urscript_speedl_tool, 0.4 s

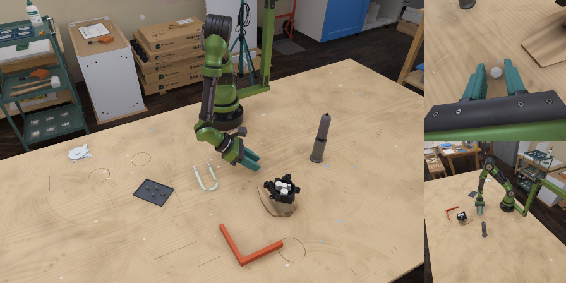R 116 752 761, 77 63 -5, -6 -1 -100, 33. Camera 783, -3 65 76, 100 4 0

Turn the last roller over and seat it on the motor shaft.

speedl(in_tool([0.019, -0.001, 0.002, 0.12, -0.71, -0.12]), a=5)
rq_move(150)
